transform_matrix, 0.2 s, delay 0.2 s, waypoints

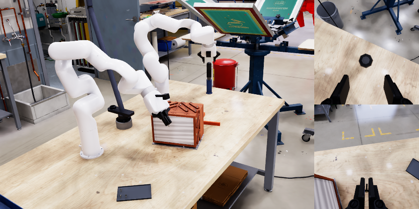R 447 -165 218, 70 -13 -70, -18 -98 1, 6. L 219 688 270, -22 45 -87, 90 44 0, 62. Camera 1299 -1315 907, -57 73 -39, 80 59 -7
right matrix: 0.694 -0.176 0.698 0.447 -0.118 -0.984 -0.131 -0.165 0.710 0.008 -0.704 0.218; gripper: 0.006
left matrix: -0.377 0.899 -0.221 0.219 0.779 0.437 0.449 0.688 0.500 -0.003 -0.866 0.270; gripper: 0.062

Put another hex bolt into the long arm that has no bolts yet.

right matrix: 0.751 -0.011 0.660 0.443 -0.006 -1.000 -0.010 -0.113 0.660 0.004 -0.751 0.236; gripper: 0.000
left matrix: -0.381 0.895 -0.232 0.219 0.779 0.446 0.441 0.688 0.498 -0.013 -0.867 0.269
